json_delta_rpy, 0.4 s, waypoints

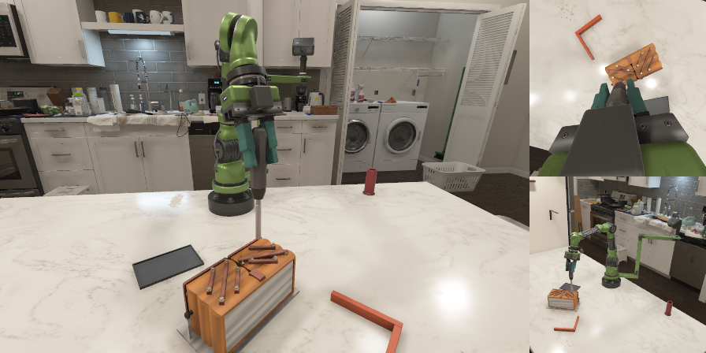R 355 -260 298, 32 -12 -94, -32 -95 1, 33. Camera 634 -599 417, -59 74 -33, 78 62 0

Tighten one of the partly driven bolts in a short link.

{"arm": {"position": {"x": 22.1, "y": 19.9, "z": -4.5}, "grip": 0.24}}
